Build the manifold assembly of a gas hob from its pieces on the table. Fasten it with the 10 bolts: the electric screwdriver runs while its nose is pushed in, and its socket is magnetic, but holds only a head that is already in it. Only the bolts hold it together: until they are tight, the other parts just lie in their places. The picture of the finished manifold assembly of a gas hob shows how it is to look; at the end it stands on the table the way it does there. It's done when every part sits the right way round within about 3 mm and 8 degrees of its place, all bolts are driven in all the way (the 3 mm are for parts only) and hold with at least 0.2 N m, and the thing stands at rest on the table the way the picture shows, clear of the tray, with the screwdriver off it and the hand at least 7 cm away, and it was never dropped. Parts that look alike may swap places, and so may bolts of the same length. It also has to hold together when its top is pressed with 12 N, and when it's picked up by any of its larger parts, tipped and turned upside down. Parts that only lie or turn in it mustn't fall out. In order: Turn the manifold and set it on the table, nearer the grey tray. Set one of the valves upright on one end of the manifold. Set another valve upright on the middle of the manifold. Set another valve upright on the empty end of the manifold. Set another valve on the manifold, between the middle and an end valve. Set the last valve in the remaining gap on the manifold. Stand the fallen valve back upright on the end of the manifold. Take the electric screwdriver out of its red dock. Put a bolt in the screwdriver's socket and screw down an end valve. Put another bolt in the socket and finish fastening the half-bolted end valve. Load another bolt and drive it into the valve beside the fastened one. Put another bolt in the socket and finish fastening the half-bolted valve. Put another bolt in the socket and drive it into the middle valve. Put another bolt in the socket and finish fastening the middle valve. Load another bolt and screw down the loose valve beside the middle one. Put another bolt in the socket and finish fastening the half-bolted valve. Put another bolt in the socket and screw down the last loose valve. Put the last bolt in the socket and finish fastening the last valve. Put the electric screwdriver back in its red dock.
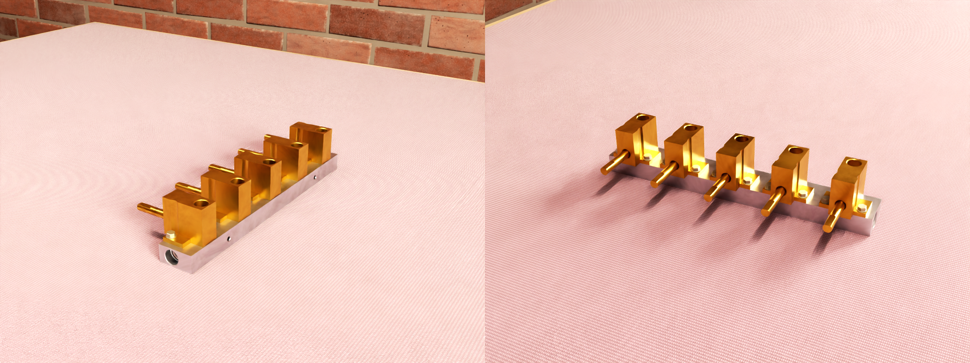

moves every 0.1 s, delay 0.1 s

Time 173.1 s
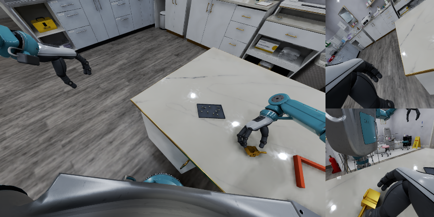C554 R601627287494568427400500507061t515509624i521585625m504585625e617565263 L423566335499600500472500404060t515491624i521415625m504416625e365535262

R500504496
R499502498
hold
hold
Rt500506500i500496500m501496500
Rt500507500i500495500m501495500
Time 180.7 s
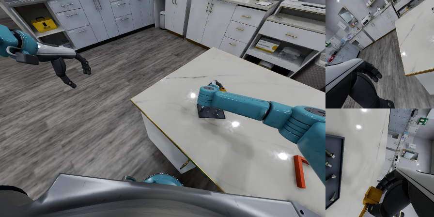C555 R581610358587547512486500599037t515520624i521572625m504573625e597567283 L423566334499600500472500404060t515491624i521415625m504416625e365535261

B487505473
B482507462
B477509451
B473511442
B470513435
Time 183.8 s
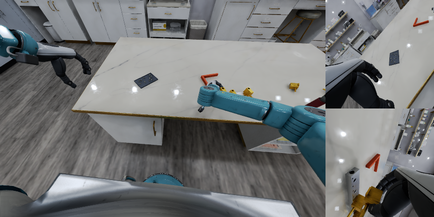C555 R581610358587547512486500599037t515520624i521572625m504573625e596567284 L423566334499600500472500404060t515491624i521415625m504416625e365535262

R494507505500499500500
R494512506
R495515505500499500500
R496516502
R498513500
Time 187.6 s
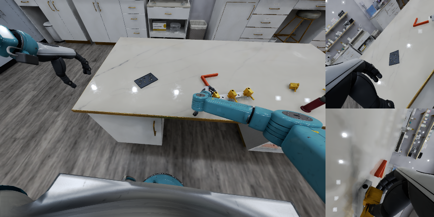C554 R577623361588546514484500599037t514520624i520572625m504573625e589573285 L423566334499600500472500404060t515491624i521415625m504416625e365535262

R500500500
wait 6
Rt503523494
hold
hold
Rt502524494
hold
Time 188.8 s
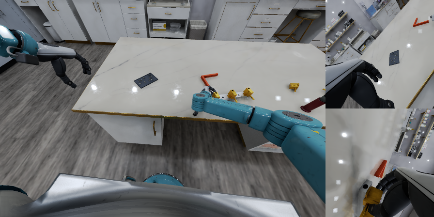C554 R577623361588546514484500599037t515520624i521572625m504572625e589573285 L423566334499600500472500404060t515491624i521415625m505416625e365535262

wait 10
Rt503524494
Rt502519496i500488498m501494499
R500500501t501507499i500495499m500498499
Rt500499500i500501500m500501500
Ri500501500
Rt500499500i500502500m500502500
Rt500499500i500502500m500503500
Rt500496500i500505500m500505500
Rt500494500i500506500m500506500
Rt500496500i500505500
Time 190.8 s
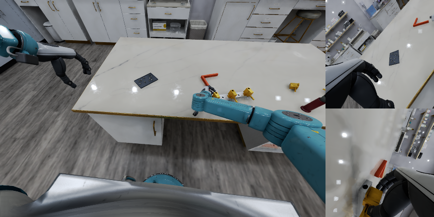C554 R577623361588546514484500599049t514514624i521578625m504578625e589573285 L423566334499600500472500404060t515491624i521415625m504416625e365535262

Rt501499500i500503500
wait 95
R500499500
R498496499
R495492499
R490487498
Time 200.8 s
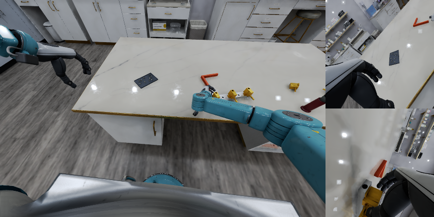C554 R577622361588546514484500599053t515513624i521580625m504581625e589572285 L423566334499600500472500404060t515491624i521415625m505416625e365535262

R490484497500501500500
R498483496500503501500
R510485495500507502500t500496500i500504500m500504500
R525490493501511503500
R538494492501514505500
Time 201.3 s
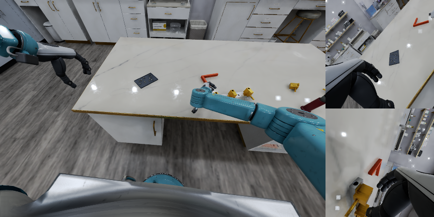C554 R577614359588548508491500600057t515511624i521582625m504583625e592570285 L423566334499600500472500404060t515491624i521415625m505416625e365535262

R549497492501516506500e521493491
R553497493501517506500i500501500
R553498494502517505500
R552500493501517505500
R553501491501517506500
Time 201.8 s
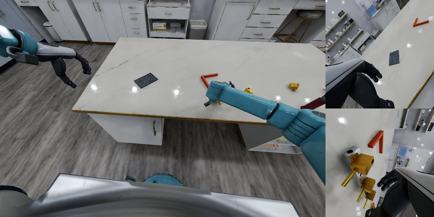C554 R603613353581556485520498598061t515509624i521585625m504584625e601567280 L423566334499600500472500404060t515491624i521415625m505416625e365535262

R553501489502517506500
R552500488502517506500e514492492
R550499490501516506500
R545497492501515505500
R536498493501512504500
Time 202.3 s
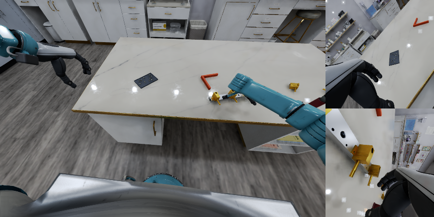C554 R629613347566565463549500587061t515509624i521585625m504584625e608564276 L423566335499600500472500404060t515491624i521415625m504416625e365535262

R525498495501508502500
R516499497500504501500
R507500499500502501500
hold
hold
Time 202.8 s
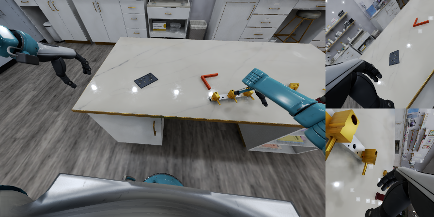C554 R639613344559568456559501581061t515509624i521585625m504584625e608563275 L423566335499600500472500404060t515491624i521415625m505416625e365535262

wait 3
B501499500
B504494500
B510486501
B517476501
R502502500500500500500 B523468501
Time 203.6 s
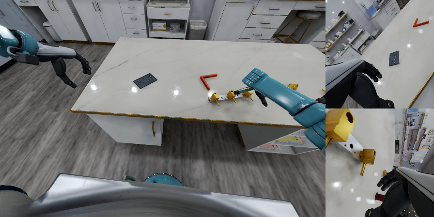C554 R639613345559568457558501581061t515509624i521585625m504584625e610563277 L423566335500600500472500404060t515491624i521415625m504416625e367535263

B528462501
B532456501
R500500501 B535452502
B537448502
B538446502
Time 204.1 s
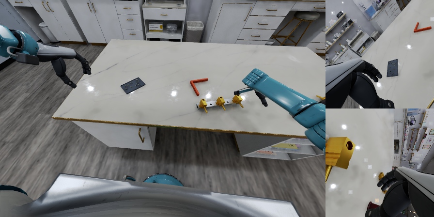C554 R638613344559568457558501581061t515509624i521585625m504584625e612563277 L423566335499600500472500404060t515491624i521415625m505416625e368535263

B539446502
B539447502
B537449501
B534453501
B530457502
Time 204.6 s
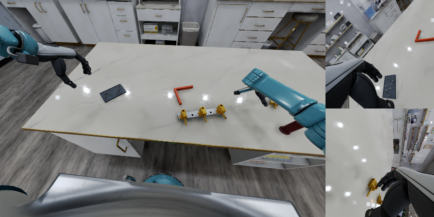C555 R638613344559568457558501581061t515509624i521585625m504584625e611563277 L423566334499600500472500404060t515491624i521415625m505416625e368535263

B526463502
B522470501
B516478500
B510487500
B504495500
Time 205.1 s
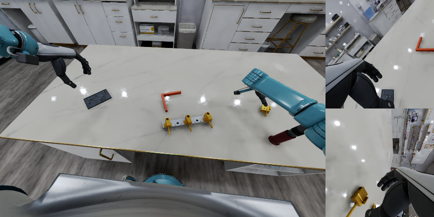C555 R638613344559568456558501581061t515509624i521585625m504584625e608563275 L423566334499600500472500404060t515491624i521415625m505416625e365535262

hold
hold
hold
hold
hold
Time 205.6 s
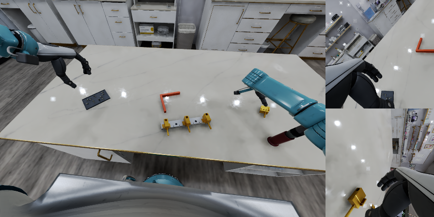C554 R638613344559568457558501581061t515509624i521585625m504584625e608563275 L423566335499600500472500404060t515491624i521415625m504416625e365535262

hold
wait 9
R500501500
R501504499
R502509499
R504515497
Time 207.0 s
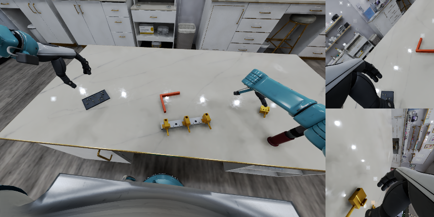C554 R639615344559568457558501581061t515509624i521585625m504584625e608564275 L423566335499600500472500404060t515491624i521415625m505416625e365535262

R505520496500499500500
R505524497
R504524497
R504520497
R505515496501499500500
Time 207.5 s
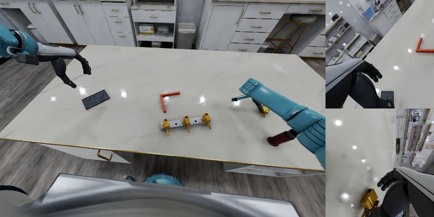C555 R641626342560568457558501582061t515509624i521585625m504584625e606569274 L423566334499600500472500404060t515491624i521415625m504416625e365535262

R505510496
R505507496
R504505498
R502503499
hold
